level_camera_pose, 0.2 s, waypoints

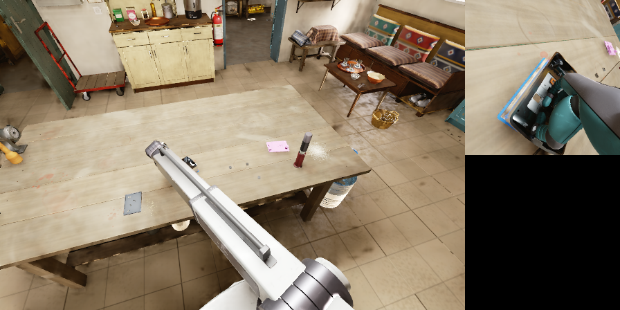R -299 894 681, -12 95 -27, 72 27 64, 0, tips 17 33 104, 19 59 101, 7 33 75, -8 29 69, -17 31 61. Base. Camera 904, 0 73 68, 100 0 0
R425724420488595473572527564000t500500500i500500500m500500500r500500500l500500500 B500500500

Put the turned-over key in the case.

R425724420488595473572527564004t500497500i498507504m500500501r499500500l501500501
